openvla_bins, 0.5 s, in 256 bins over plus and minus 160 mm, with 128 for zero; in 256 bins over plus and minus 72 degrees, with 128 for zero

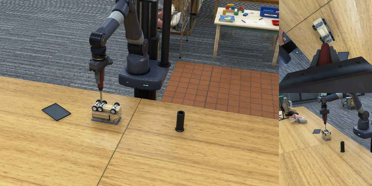R -203 -67 1793, -2 85 53, -47 46 -75, 29. Base. Camera 1120, 1 -85 -53

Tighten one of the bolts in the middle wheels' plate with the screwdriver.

128 128 128 128 128 128 0 128 128 128
